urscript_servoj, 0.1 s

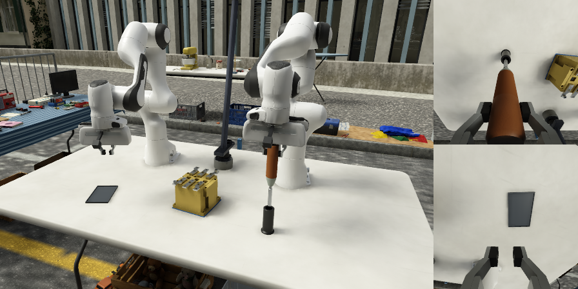R joints 0 -11 5 150 1 41 -197, 481 -330 216, 0 0 -100, 34 -94 0, 20. L joints 1 -21 1 145 0 56 -178, 475 346 307, 0 0 -100, 0 -100 0, 37. Camera 1435 523 689, -87 -34 -35, -36 93 0
servoj([-0.0072, -0.1953, 0.0798, 2.6250, 0.0234, 0.7133, -3.4331]) # right
rq_move(192) # right
servoj([0.0224, -0.3722, 0.0101, 2.5300, 0.0065, 0.9829, -3.1110]) # left
rq_move(137) # left

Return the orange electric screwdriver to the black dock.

servoj([0.0276, -0.3303, 0.0096, 2.5787, 0.0026, 0.8905, -3.1053]) # left
rq_move(255) # left
